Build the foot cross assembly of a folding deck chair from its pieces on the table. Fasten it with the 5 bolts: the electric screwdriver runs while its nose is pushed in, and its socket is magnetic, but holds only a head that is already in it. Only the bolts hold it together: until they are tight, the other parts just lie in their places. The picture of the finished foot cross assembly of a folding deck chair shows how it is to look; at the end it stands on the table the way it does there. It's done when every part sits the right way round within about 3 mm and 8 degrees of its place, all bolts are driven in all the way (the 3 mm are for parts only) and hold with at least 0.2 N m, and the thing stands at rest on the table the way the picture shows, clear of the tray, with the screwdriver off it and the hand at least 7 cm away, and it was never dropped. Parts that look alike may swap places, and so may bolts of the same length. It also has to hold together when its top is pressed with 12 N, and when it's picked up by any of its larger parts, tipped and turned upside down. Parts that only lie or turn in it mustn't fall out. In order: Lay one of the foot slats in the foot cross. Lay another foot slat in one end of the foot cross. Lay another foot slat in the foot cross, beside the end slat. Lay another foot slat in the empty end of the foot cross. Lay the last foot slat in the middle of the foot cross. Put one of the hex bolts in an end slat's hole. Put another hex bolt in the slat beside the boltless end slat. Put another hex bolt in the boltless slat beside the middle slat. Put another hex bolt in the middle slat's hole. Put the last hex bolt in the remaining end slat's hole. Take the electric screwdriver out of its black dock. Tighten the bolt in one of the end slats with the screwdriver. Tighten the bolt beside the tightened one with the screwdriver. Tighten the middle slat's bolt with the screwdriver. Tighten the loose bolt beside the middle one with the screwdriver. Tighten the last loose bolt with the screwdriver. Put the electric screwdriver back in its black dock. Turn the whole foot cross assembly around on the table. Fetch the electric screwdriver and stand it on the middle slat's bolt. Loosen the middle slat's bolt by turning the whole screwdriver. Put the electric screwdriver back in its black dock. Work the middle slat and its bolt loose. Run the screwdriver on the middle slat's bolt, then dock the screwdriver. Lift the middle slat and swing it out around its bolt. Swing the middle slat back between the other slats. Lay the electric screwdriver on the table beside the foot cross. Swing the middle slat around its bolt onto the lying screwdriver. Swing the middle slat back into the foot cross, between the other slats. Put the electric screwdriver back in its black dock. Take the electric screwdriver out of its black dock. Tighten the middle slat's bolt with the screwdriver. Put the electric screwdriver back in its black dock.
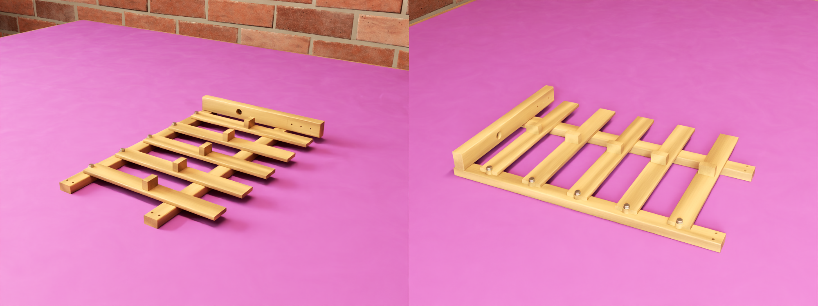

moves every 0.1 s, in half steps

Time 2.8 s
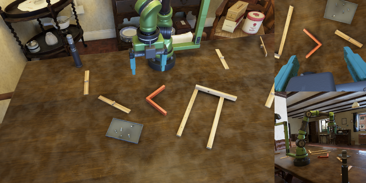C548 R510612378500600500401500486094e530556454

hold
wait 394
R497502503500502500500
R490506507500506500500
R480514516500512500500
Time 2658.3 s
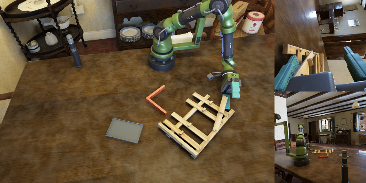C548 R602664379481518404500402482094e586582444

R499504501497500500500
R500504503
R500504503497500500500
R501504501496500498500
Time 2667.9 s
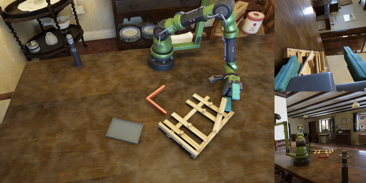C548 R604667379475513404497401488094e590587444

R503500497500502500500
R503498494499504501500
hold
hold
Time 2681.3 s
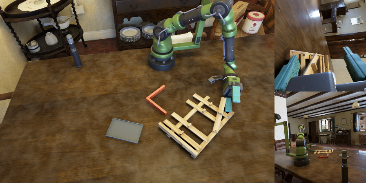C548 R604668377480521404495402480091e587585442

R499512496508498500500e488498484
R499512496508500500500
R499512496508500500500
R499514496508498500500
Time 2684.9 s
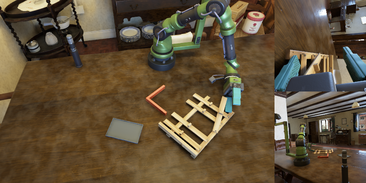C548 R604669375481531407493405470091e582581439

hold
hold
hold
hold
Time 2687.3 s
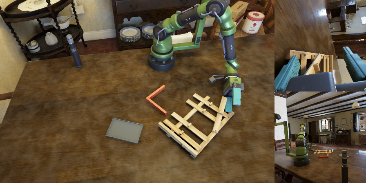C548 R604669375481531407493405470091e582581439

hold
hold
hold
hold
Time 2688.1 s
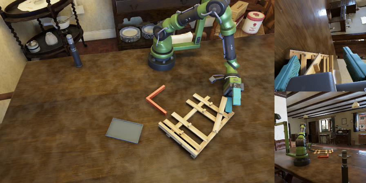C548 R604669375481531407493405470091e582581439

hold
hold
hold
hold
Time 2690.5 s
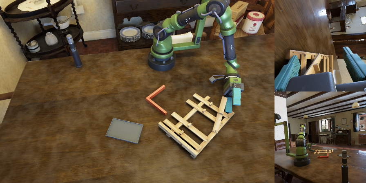C548 R604669375481531407493405470091e582581439

hold
hold
hold
hold
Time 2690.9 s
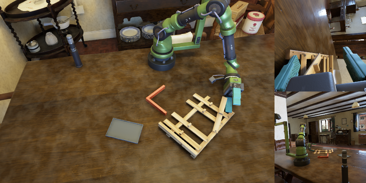C548 R604669375481531407493405470091e582581439

hold
hold
R499514496506500500500
R497514494
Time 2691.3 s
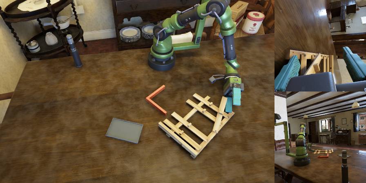C548 R604669375481532407493405469091e581581439

R497514494507500502500
R497514494508500500500
R497514494
R497514494506500500500
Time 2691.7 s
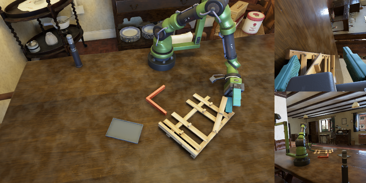C548 R604669375481535408492406466091e580580438

R499514493508500500500
hold
R499514496506498500500
hold
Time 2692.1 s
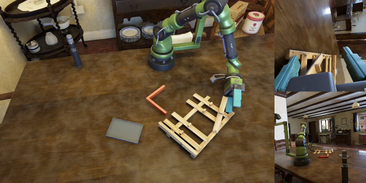C548 R604669374481538409492407463092e578580438

hold
hold
hold
hold
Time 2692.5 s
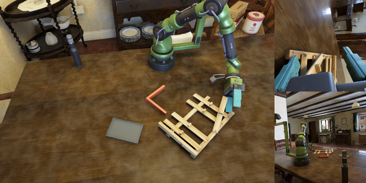C548 R604669374481538409492408463091e578579438

hold
hold
hold
hold
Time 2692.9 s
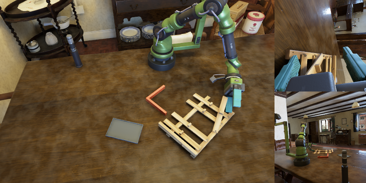C548 R604669374481538409492408463091e578579438

hold
hold
hold
hold
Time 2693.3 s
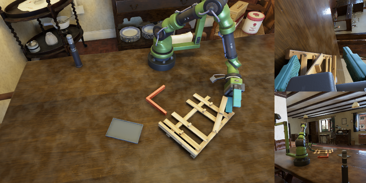C548 R604669374481538409492407463091e578579438

hold
hold
hold
hold
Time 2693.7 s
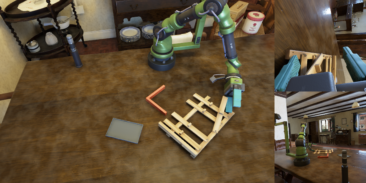C548 R604669374481538409492407463091e578579438

hold
hold
hold
hold
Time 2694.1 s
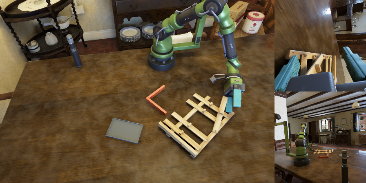C548 R604669374481538409492407463091e578579438

hold
hold
hold
hold
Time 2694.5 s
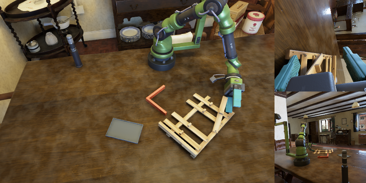C548 R604669374481538409491407463091e578579438

hold
hold
hold
hold
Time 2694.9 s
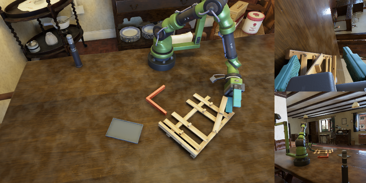C548 R604669374481538409491407463091e578580438

hold
hold
hold
hold
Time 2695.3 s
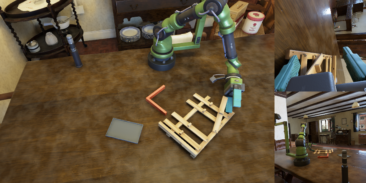C548 R604669374481538409491407463091e578580438

hold
hold
hold
hold
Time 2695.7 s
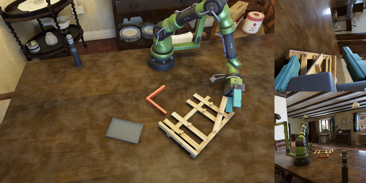C548 R604669374481538409491407463091e578580438

hold
hold
hold
hold
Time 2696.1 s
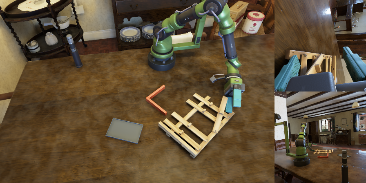C548 R604669374481538409491407463091e578580438

hold
hold
hold
hold
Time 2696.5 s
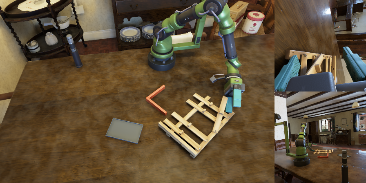C548 R604669374481538409491407463091e578580438

hold
hold
hold
hold
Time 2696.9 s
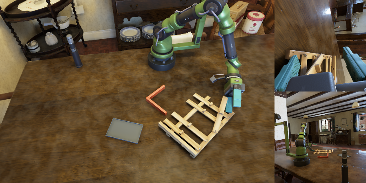C548 R604669374481538409491407463091e578580438

hold
hold
hold
hold
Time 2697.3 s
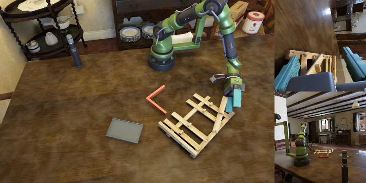C548 R604669374481538409491407463091e578580438

hold
hold
hold
hold
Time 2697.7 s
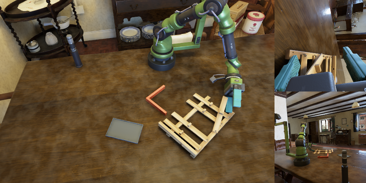C548 R604669374481538409491407463091e578580438

hold
hold
hold
hold
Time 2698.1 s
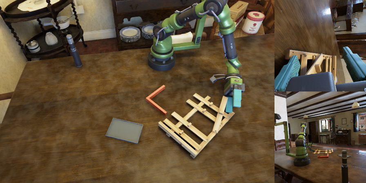C548 R604669374481538409491407463091e578580438

hold
hold
hold
hold
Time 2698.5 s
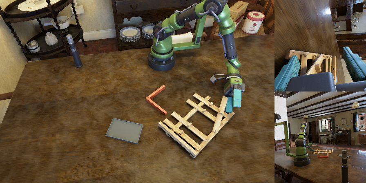C548 R604669374481538409491407463091e578580438

hold
hold
hold
hold
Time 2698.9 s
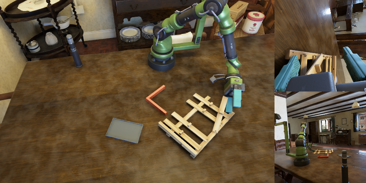C548 R604669374481538409491407463091e578580438

hold
hold
hold
hold
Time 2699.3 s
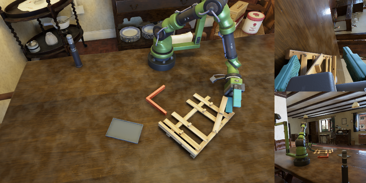C548 R604669374481538409491407463091e578580438

hold
hold
R497514497504500502500
R497514494506502500500
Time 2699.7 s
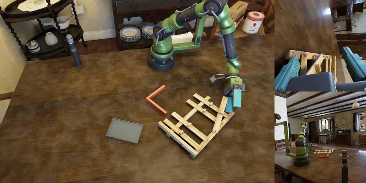C548 R604669374481538409491407463091e578580438

hold
R497514494507500502500
R497516494508500500500
R497514494
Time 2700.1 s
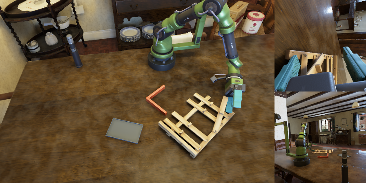C548 R604669374481541411490409460091e577579437

R497516494507498502500
R496516493508498500500
hold
R497516494506500500500
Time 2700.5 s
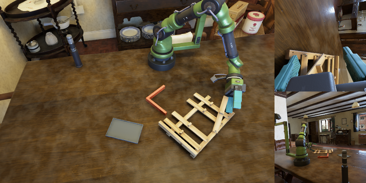C548 R604669373481544412490410458091e576578437

hold
hold
hold
hold
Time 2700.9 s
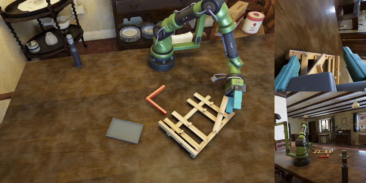C548 R604669373481545412490410457091e575578436

hold
R497514497
hold
hold
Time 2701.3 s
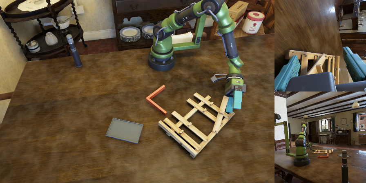C548 R604669373481544412490410457092e576578437

hold
hold
hold
hold
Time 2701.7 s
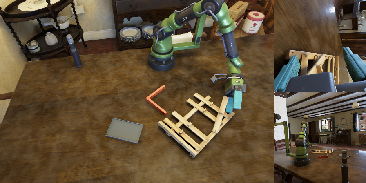C548 R604669373481544412490410457092e576578437

hold
hold
hold
hold
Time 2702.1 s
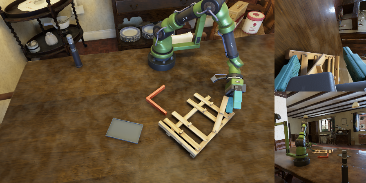C548 R604669373481544412490410457092e576578437

hold
hold
hold
hold
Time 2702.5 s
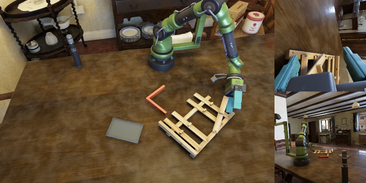C548 R604669373481544412490410457092e576578437

hold
hold
hold
hold
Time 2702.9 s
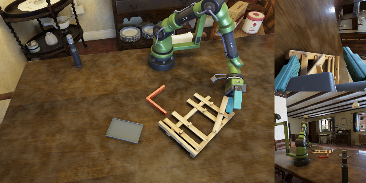C548 R604669373481544412490410457092e576578436

hold
hold
hold
hold
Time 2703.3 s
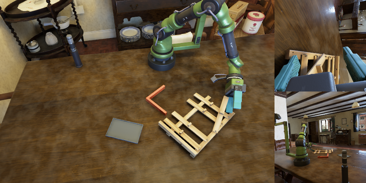C548 R604669373481544412489410457092e576578436

hold
hold
hold
hold
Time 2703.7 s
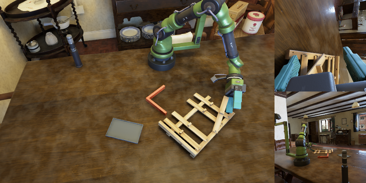C548 R604669373481544412489410457092e576578436

hold
hold
hold
hold
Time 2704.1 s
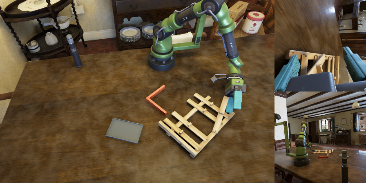C548 R604669373481544412489410457092e576578436

hold
hold
hold
hold
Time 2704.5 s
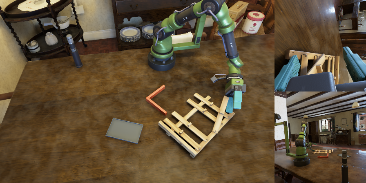C548 R604669373481544412489410457092e576578436

hold
hold
hold
hold
